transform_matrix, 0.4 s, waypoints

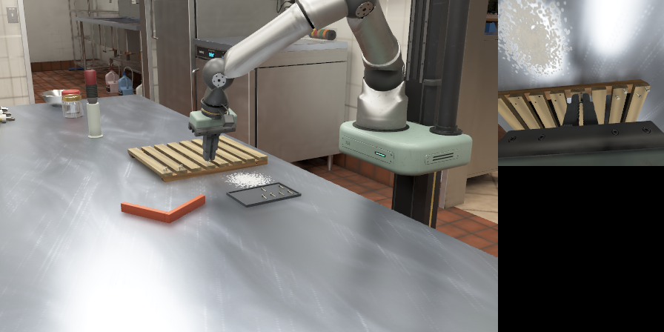R 584 -39 54, 1 -27 -96, 100 2 0, 6. Base. Camera 1164 1214 455, -46 -83 -30, -87 49 0
matrix: -0.015 1.000 0.007 0.584 0.962 0.017 -0.274 -0.039 -0.274 0.003 -0.962 0.054; gripper: 0.006
base: 0.000 0.000 0.000

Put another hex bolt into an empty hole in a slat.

matrix: -0.015 1.000 0.007 0.581 0.962 0.017 -0.274 -0.040 -0.274 0.003 -0.962 0.049; gripper: 0.000
